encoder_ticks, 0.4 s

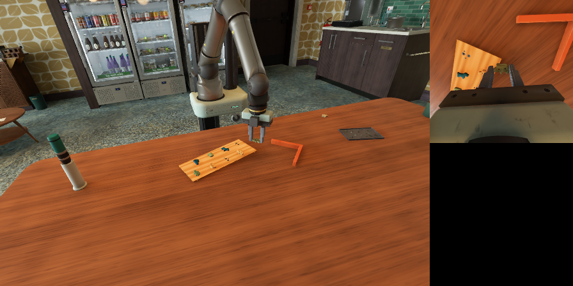R joints -12 34 -3 109 3 37 47, 521 87 68, -1 0 -100, 64 77 0, 34. Torso joints 473. Base. Camera 1218 -214 522, -84 15 -53, 22 97 -8
1907,2436,2016,3291,2081,2469,2586,34,473,0,0,2048

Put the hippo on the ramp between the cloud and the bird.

1987,2445,1960,3276,2130,2475,2630,31,474,0,0,2048
